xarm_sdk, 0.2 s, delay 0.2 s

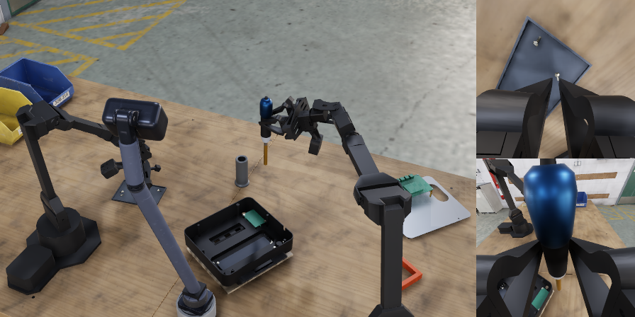R 408 -13 344, -8 94 -33, 100 9 0, 29. L 311 349 30, 1 0 -100, -77 -64 -1, 8. Camera -810 -521 1282, 70 34 -63, 42 -91 -2
right.set_servo_cartesian([408.3, -12.7, 344.3, 179.6, -70.5, 95.4])
right.set_gripper_position(373)
left.set_servo_cartesian([310.7, 349.3, 30.0, -179.7, -0.4, -50.2])
left.set_gripper_position(109)

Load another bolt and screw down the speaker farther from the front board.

right.set_servo_cartesian([408.4, -12.6, 344.3, 179.9, -70.5, 95.1])
right.set_gripper_position(313)
left.set_servo_cartesian([309.4, 349.7, 25.9, -179.8, -0.3, -47.6])
